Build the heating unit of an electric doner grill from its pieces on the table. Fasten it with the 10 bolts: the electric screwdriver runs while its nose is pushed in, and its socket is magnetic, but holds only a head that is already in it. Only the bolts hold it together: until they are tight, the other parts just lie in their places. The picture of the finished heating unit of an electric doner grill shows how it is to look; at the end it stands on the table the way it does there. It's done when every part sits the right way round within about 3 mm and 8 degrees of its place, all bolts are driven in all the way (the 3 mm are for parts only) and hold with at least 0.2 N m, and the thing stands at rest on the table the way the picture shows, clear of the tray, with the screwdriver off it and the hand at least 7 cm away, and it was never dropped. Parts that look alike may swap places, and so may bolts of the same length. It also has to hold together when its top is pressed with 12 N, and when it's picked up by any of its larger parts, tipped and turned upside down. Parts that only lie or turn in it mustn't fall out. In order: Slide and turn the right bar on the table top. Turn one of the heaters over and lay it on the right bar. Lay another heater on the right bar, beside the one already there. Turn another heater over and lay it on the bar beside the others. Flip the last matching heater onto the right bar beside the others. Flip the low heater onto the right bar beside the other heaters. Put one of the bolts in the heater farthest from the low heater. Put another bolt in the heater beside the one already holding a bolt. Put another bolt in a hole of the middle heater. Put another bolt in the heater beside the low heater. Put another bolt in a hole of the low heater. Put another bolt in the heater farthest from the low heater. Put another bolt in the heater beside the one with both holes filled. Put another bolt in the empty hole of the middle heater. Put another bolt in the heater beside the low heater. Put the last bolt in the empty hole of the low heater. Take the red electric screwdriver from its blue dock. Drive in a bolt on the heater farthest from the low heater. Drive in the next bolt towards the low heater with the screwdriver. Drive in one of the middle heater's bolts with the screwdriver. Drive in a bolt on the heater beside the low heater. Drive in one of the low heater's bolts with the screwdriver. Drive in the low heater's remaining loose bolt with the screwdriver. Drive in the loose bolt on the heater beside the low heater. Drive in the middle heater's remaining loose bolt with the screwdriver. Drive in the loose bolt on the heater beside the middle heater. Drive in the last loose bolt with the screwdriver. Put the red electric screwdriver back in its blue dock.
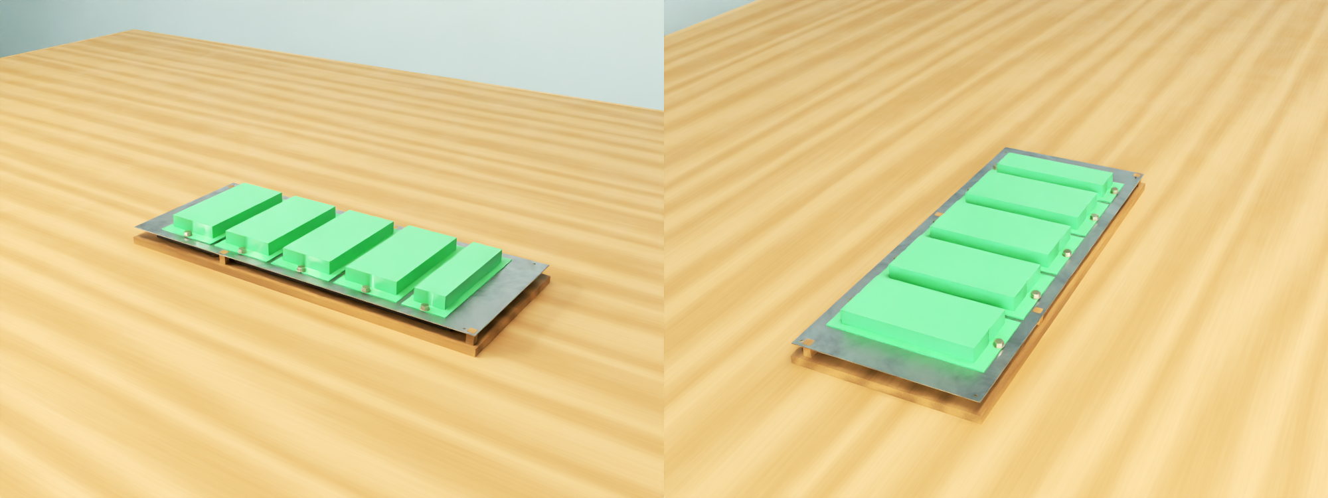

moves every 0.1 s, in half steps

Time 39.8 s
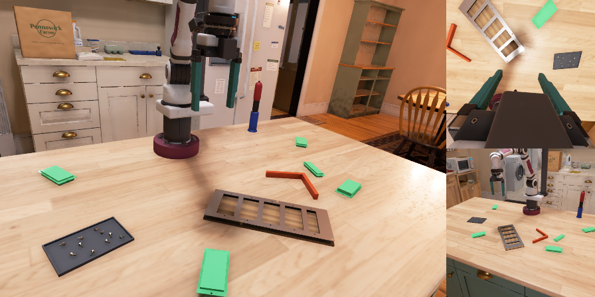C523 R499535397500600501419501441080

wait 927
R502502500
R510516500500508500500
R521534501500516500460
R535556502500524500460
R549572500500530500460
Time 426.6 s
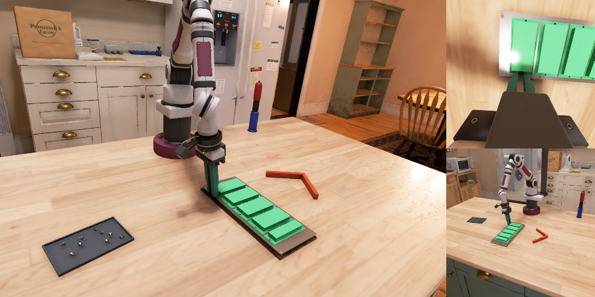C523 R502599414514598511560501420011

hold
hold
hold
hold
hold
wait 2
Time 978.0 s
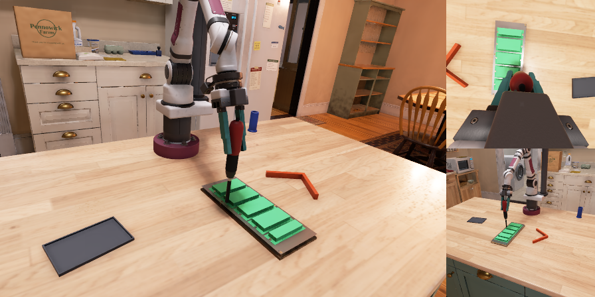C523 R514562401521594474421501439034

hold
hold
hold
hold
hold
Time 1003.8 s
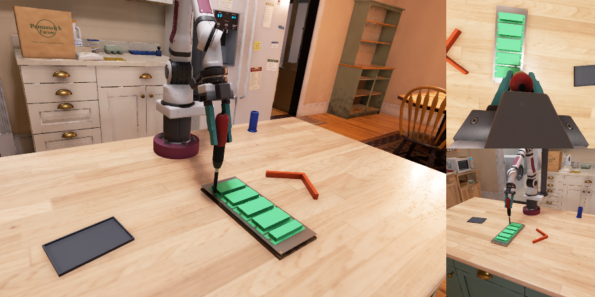C523 R506561413521594474421501439034

R539456515508498500500
R568462526512496499500
R588472540515494501500
R592478549515494501500
R590482558513496503500
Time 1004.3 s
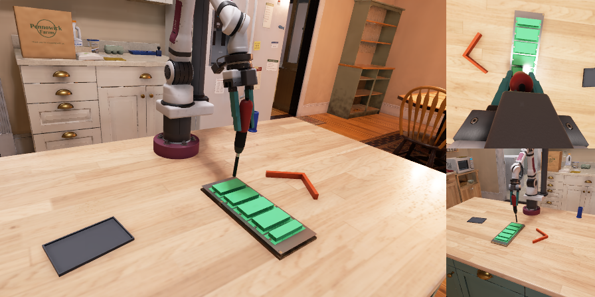C523 R522552420519597483422505437034

R586482563513496503500
R583484570512498505500
R582484575510498506500
R580486581508500506500
R575486587508500506500
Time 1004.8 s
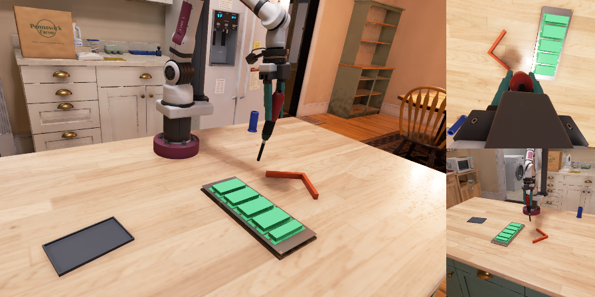C523 R543548438513599491422505437034

R569488590506500507500
R564488593504502507500
R556488595502504508500
R549488597500504508500
R541488601498504507500
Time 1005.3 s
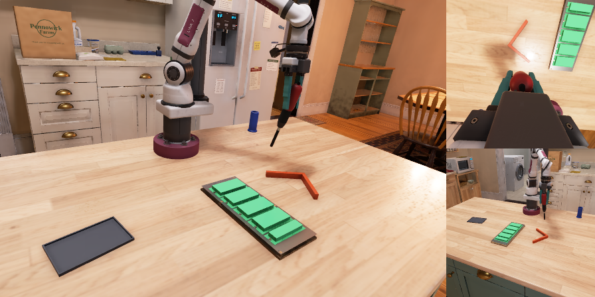C523 R558545461504600492421498439034

R535486603497504505500
R530486604497506505500
R525486603497506505500
R519488604495506503500
R513488604494508501500
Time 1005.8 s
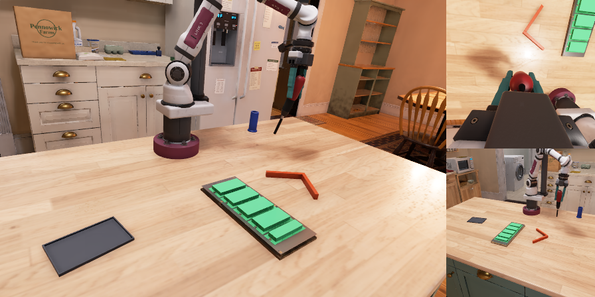C523 R565542487499599486418492443034

R509486603492508500500
R505484604492508500500
R498486608494510499500
R490488612493510498500
R486488611493510496500
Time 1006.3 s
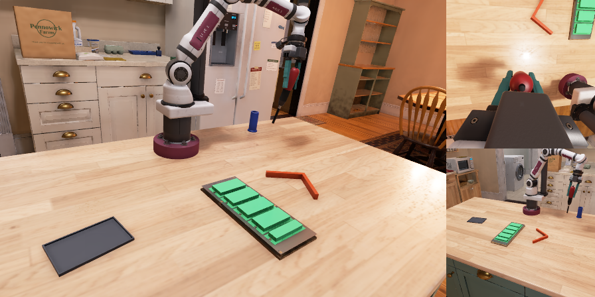C523 R565539514499597478414488451034

R481488606492510494500
R478488602494510493500
R473486601494510491500
R469486600494512491500
R463488600496512491500
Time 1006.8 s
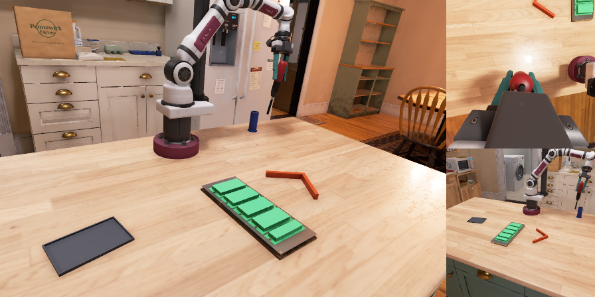C523 R560536540503595470409491461034

R454490598495512489500
R447490593497512488500
R443490588497512488500
R449494576500512490500
R465510552501508494500
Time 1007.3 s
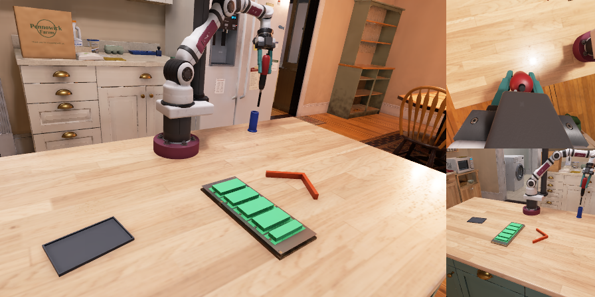C523 R547534563510593466404499471034

R484520527
R494516510
hold
hold
hold
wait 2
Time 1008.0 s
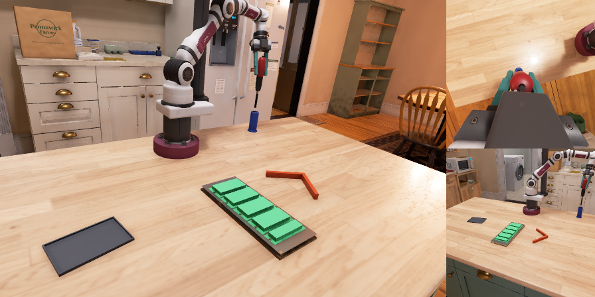C523 R545537566510594466404500472034

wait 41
R500500500
R500508500500502498500
R500518498
R500524498
R502528500
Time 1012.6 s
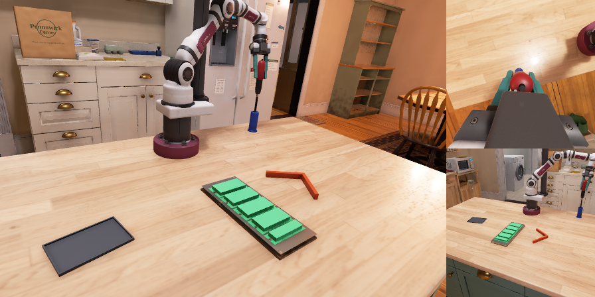C523 R545541566511593466404501473034

R500538500
R500548500
R498554500
R500554500
R500552500
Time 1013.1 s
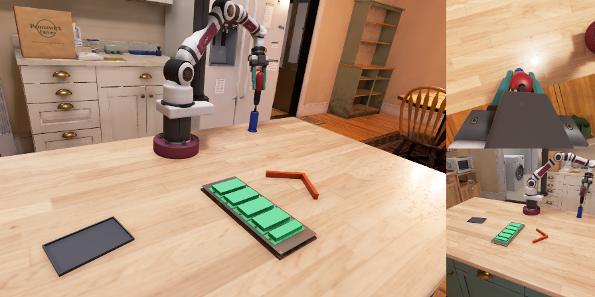C523 R545554566511593466404501473034

R500548500
R498538500
R500530500
R500520500
R500512500
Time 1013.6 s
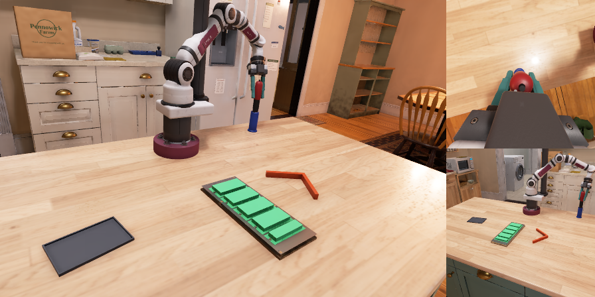C523 R545563566511593466404501473034

R498506500
R500504500
R500502500
hold
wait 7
R500502500500500500526
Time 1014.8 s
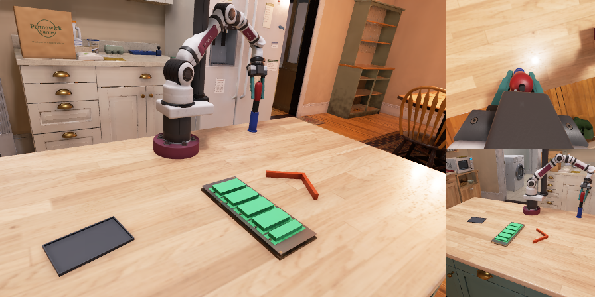C523 R545564566510593466404501473034

hold
hold
hold
hold
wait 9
R500494500
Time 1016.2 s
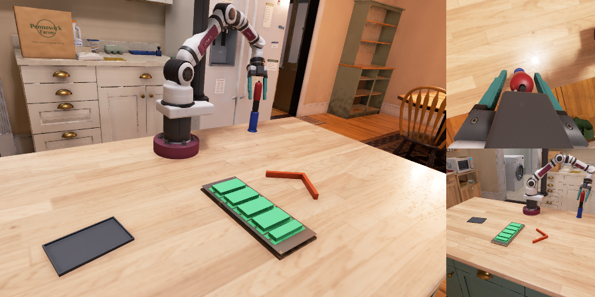C523 R545564566511593466404501473060

R500474502
R501452504
R500436502
R500430500
R501430496
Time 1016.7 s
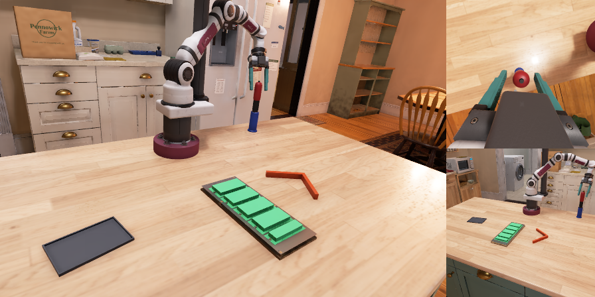C523 R545552566511594466404501473060

R501436496
R501448498
R500462500
R500482500
hold
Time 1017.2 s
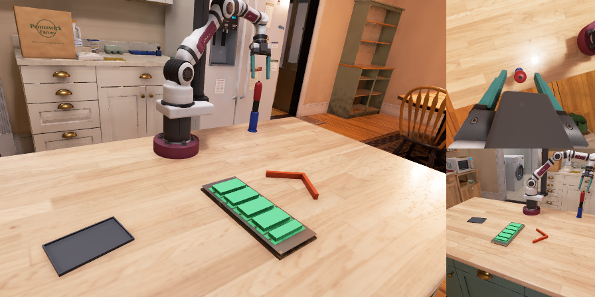C523 R545540566510594466404501473060

R500500500
hold
hold
hold
hold
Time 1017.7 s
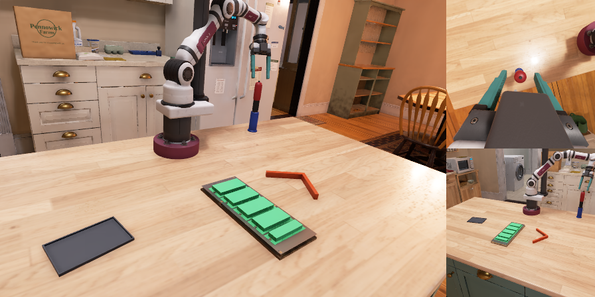C523 R545540566510593466404501473060

hold
hold
hold
hold
hold
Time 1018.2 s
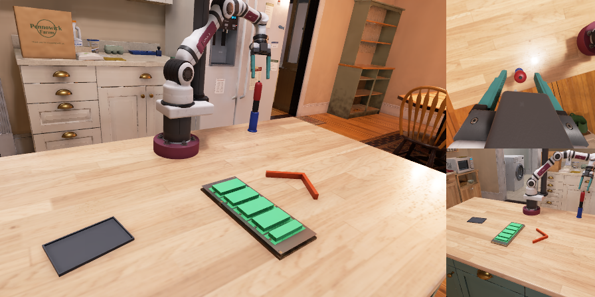C523 R545540566510593466404501473060

done
